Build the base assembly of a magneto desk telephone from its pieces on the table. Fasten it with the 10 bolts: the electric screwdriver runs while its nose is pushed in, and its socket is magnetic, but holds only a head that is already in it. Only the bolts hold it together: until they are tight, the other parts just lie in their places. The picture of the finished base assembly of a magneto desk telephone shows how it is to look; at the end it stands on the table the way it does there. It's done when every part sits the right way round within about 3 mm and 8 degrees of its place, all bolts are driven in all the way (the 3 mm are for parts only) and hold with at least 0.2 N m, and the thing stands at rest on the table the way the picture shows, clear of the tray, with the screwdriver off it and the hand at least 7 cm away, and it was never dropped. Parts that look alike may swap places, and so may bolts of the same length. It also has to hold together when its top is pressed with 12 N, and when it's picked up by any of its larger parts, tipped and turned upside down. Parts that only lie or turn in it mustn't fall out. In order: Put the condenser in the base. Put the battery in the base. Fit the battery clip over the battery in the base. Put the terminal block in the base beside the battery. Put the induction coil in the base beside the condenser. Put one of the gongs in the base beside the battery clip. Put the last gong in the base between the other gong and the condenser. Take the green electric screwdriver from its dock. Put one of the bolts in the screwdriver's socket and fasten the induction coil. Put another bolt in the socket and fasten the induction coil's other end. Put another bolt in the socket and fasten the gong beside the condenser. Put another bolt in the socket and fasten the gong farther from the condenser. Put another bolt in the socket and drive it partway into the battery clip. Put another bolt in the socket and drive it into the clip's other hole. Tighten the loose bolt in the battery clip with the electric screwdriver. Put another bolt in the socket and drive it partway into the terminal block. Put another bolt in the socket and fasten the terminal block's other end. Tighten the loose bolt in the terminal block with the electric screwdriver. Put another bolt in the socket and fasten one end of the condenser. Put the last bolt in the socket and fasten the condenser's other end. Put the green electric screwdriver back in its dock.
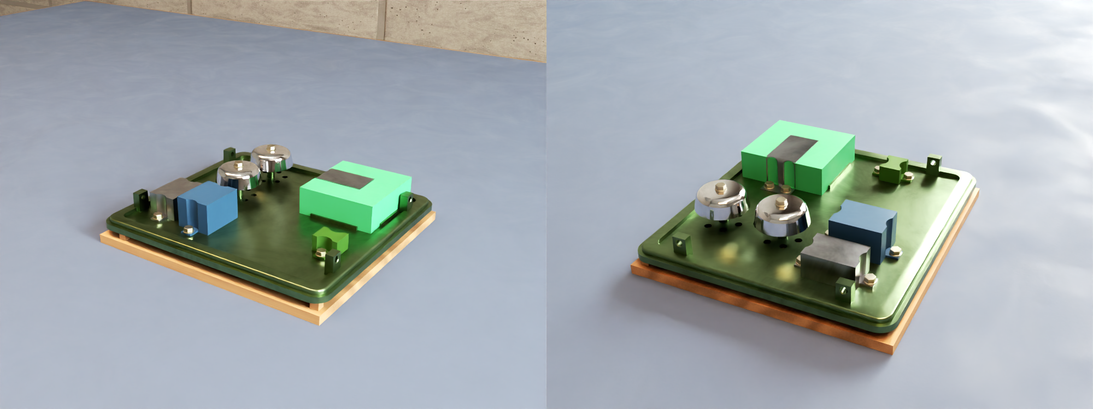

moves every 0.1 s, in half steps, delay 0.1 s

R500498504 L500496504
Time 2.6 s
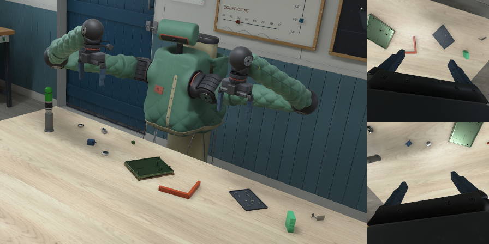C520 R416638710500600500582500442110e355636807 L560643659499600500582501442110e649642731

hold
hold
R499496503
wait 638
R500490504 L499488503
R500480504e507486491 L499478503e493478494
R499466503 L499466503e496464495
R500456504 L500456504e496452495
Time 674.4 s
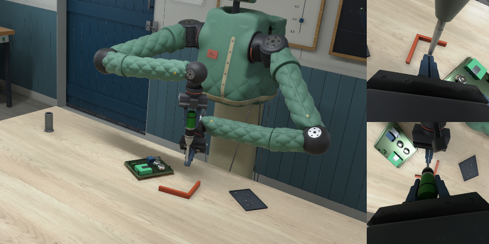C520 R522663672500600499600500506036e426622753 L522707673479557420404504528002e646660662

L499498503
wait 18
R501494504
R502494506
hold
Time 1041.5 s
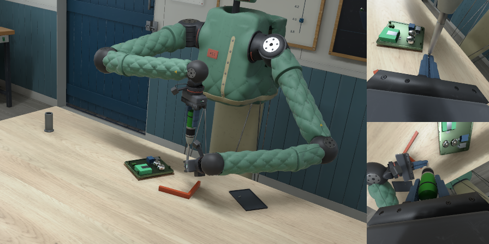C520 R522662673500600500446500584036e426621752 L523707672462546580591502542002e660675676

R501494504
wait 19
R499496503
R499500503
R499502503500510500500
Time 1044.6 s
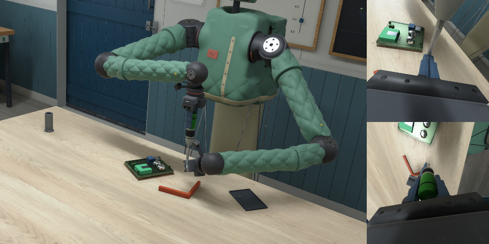C520 R523663673500600500552500585036e427627753 L523707673462546580591502542001e661675676

R501494502500614500500
R501496502500614500500
R500496504497614499500e510532503
R500496504497602499500
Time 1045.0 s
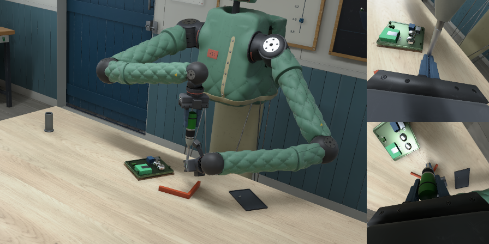C520 R523663673500600500598500521036e429634753 L523707672462546580591502542002e661675676

R500496504500564500500
R500496504500524500500
hold
hold
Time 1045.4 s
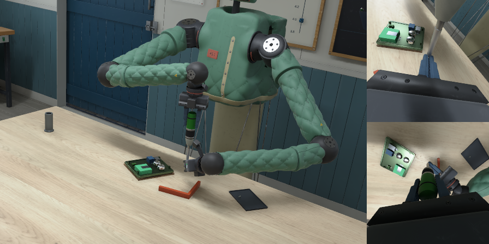C520 R523663673500600499596500473036e430637754 L523707673462546580591502542002e661675676

hold
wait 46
L501498502500500500514
L501498502500500500509
hold
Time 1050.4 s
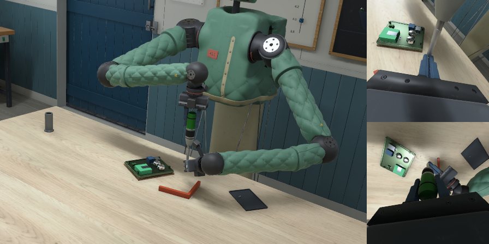C520 R523664673500600499596500473036e430637754 L523707672462546580591502542008e661675676

hold
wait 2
L500496500
L508498488
R499490503 L519498471496502501500
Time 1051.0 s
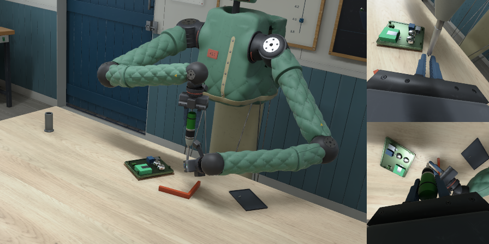C520 R523664673500600499596500473036e430637754 L523707672462546580591501542011e661675676

R496480506e495480498 L533502454485506510500
R487476516e478458504 L544504448473510519500
R464484540e447430528 L551508460459516527500
R441500567e427438555 L549508478452522530500
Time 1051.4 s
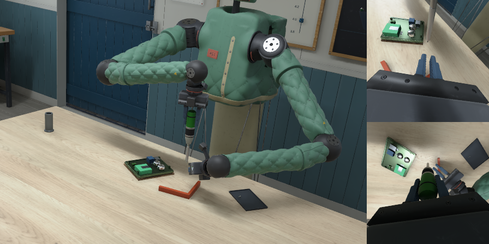C520 R522661674500600499596500473036e428633754 L529708664461551577592512538011e664672675

R428506583 L547508488448526532500
R425510593 L547510488447528530503
R429510591e437510585 L546508486448530527500
R430510588 L550508484448532525500
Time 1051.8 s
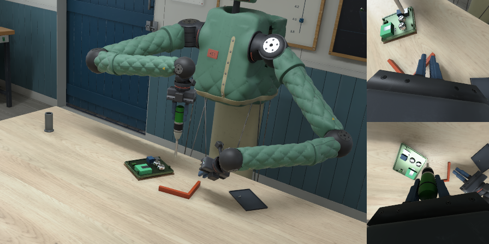C520 R509663689500600499596500473036e412626769 L539710659460567562590541513011e675666677

R435512584 L550504484449534523495
R438514581 L550502484447534519500
R442516571 L548502485448536516500
R449516555 L548504485448538515500
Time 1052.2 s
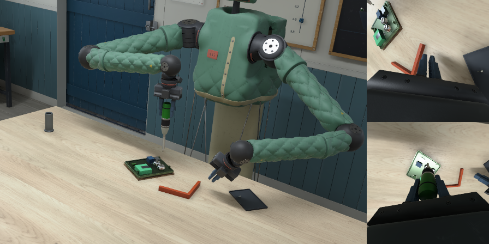C520 R495666706500600499596500473036e401628788 L549712656461581544580553474007e687660680

R470518532e485506538 L550504486450540509500
R488518513 L553506483451542507500
R498510505 L553506481450542505500
L550506484451542502500
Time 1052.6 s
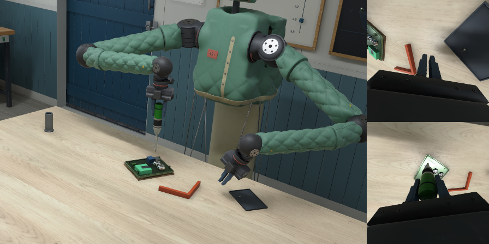C520 R488671713500600499596500473036e396629798 L559713652463590523563542435007e697651683

L549502487450544499500
L548504490453542495500
L542516492459538495500
L533526491470528495500
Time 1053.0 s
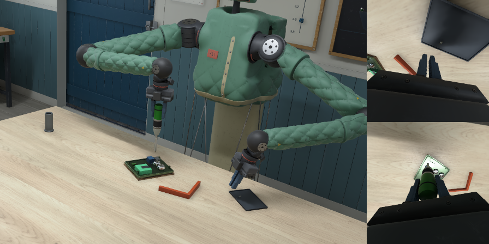C520 R488672713500600499596500473036e396629799 L569715648467595502538515409007e706641686

L519528494483516496500
L507522497493506499500
L500512500
L499502503
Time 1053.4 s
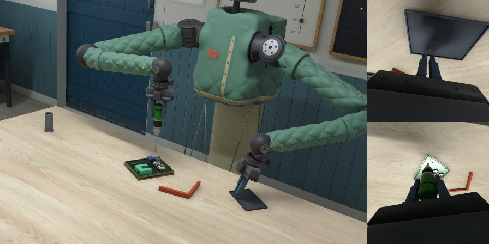C520 R488672713500600499596500473036e396629799 L574721647469595493525501403007e708639687

hold
hold
hold
hold
